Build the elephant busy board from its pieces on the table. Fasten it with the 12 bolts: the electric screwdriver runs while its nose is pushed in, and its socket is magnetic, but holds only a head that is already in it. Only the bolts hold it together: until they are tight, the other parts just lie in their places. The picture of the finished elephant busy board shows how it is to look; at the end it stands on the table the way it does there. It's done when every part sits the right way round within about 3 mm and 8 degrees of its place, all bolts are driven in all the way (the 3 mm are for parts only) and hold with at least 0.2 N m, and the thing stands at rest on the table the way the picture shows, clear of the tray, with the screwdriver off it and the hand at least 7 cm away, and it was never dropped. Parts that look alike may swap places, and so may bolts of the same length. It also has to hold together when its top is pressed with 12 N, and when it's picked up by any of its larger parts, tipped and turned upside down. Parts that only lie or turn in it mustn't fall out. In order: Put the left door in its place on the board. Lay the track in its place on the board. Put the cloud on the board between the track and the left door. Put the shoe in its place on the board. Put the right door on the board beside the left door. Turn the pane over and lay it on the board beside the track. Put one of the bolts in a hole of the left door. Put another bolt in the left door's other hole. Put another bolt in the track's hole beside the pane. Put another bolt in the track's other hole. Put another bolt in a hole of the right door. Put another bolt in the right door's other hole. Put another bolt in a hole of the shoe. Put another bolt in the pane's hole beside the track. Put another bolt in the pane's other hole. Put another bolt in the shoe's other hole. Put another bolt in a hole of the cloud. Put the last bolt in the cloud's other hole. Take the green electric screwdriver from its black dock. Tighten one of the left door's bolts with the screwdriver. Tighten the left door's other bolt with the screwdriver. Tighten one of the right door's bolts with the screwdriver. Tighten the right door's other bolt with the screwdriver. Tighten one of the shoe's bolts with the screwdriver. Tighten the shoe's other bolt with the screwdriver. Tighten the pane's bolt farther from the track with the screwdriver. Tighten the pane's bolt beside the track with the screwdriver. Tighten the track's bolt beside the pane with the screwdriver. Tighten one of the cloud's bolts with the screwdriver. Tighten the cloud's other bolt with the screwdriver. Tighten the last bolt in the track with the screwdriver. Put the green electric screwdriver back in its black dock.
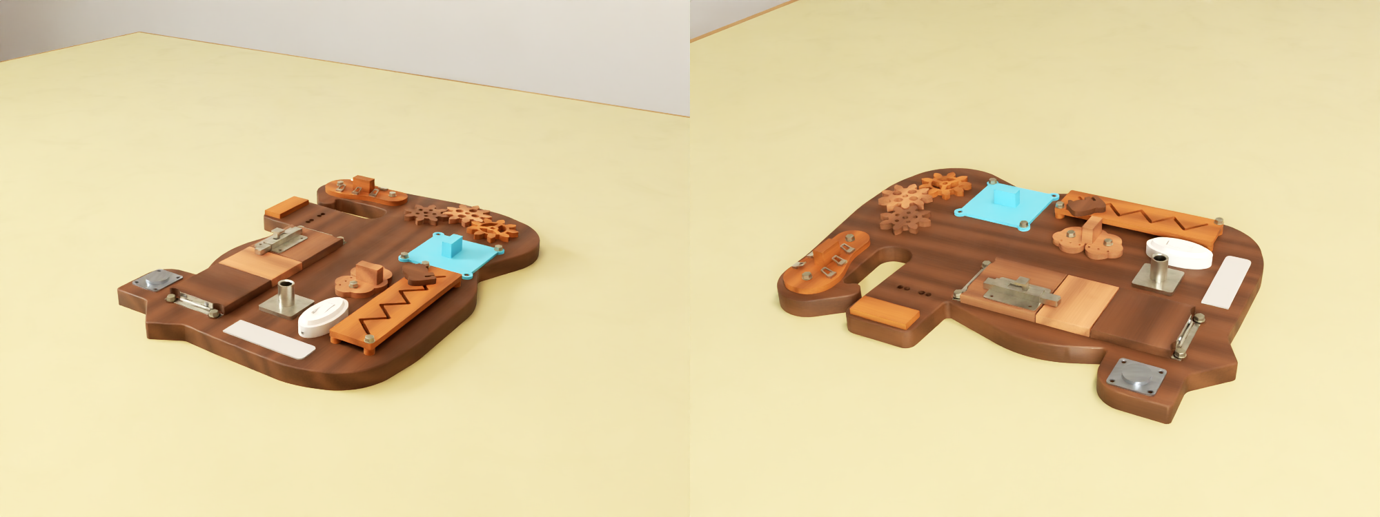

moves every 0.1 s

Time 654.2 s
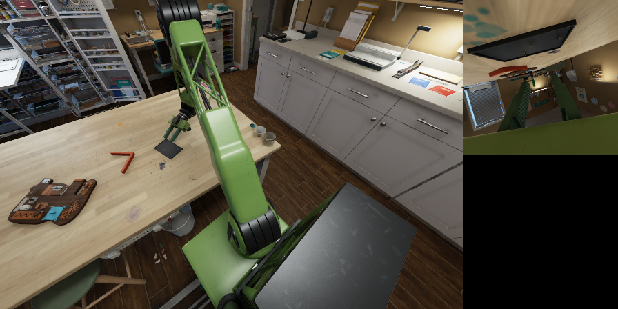C552 R408663402451536421585500448040e458533410

hold
hold
hold
hold
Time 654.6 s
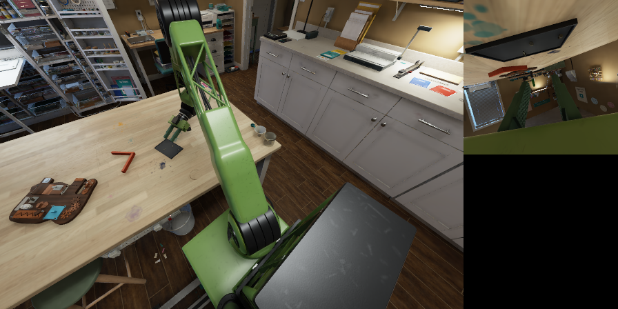C552 R408663402451536421585500448040e458533411

hold
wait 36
R500507500500500500472
R501520500500499500500
R501528500500498500500
